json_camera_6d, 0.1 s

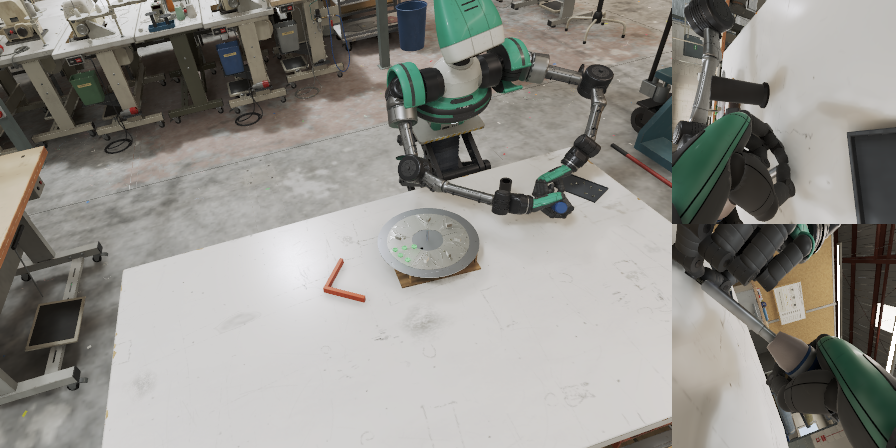R 728 -14 1430, 74 67 -2, 66 -74 -13, 0, tips 35 64 103, 20 37 69, 6 35 69, -9 31 65, -21 30 63. L 711 -67 1563, 0 98 18, 97 5 -24, 0, tips 17 -39 106, 19 -52 107, 7 -45 63, -11 -43 56, -22 -42 51. Base. Camera 1064, -13 -74 -66
{"right": {"position": [0.728, -0.014, 1.430], "rotation": [0.102, -0.084, 0.991, 0.662, -0.738, -0.131], "gripper": 0.000, "thumb": [0.035, 0.064, 0.103], "index": [0.020, 0.037, 0.069], "middle": [0.006, 0.035, 0.069], "ring": [-0.009, 0.031, 0.065], "little": [-0.021, 0.030, 0.063]}, "left": {"position": [0.711, -0.067, 1.563], "rotation": [0.241, -0.173, 0.955, 0.970, 0.045, -0.237], "gripper": 0.000, "thumb": [0.017, -0.039, 0.106], "index": [0.019, -0.052, 0.107], "middle": [0.007, -0.045, 0.063], "ring": [-0.011, -0.043, 0.056], "little": [-0.022, -0.042, 0.051]}, "base": [0.000, 0.000, 0.000]}

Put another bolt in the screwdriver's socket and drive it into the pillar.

{"right": {"position": [0.728, -0.015, 1.430], "rotation": [0.097, -0.091, 0.991, 0.665, -0.735, -0.133], "gripper": 0.000, "thumb": [0.034, 0.066, 0.102], "index": [0.021, 0.044, 0.057], "middle": [0.005, 0.043, 0.059], "ring": [-0.011, 0.040, 0.053], "little": [-0.021, 0.039, 0.047]}, "left": {"position": [0.711, -0.066, 1.565], "rotation": [0.241, -0.173, 0.955, 0.970, 0.046, -0.237], "gripper": 0.000, "thumb": [0.018, -0.041, 0.105], "index": [0.020, -0.050, 0.105], "middle": [0.007, -0.045, 0.063], "ring": [-0.011, -0.043, 0.055], "little": [-0.021, -0.041, 0.051]}, "base": [0.000, 0.000, 0.000]}
